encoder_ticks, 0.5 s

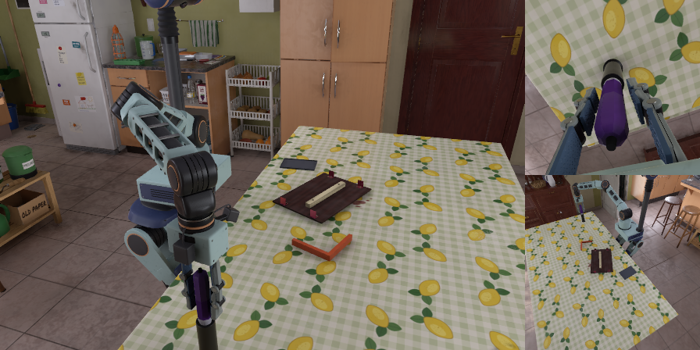R joints 84 59 56 60 133 -82 62, 352 -548 156, -1 -1 -100, 99 -16 -1, 46. Torso joints 279. Base. Camera 677 -1083 726, -31 85 -43, 94 33 -3
3003,2716,2688,2729,3559,1119,2757,46,279,0,0,2048

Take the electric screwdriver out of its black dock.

3008,2714,2689,2737,3559,1126,2759,6,279,0,0,2048
